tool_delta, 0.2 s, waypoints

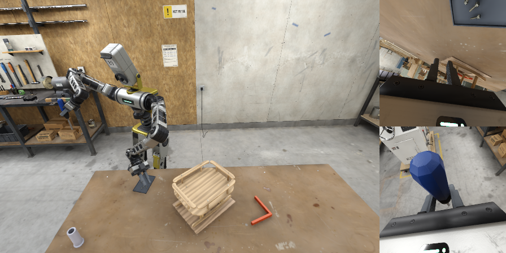R -864 506 1092, -80 60 -2, -2 0 100, 32. L -294 843 773, 48 63 -61, 66 21 72, 20. Base. Camera 944, -2 51 86, 100 4 0

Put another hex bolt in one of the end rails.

R501500499500500500490 L540510472511498521500 B500500500
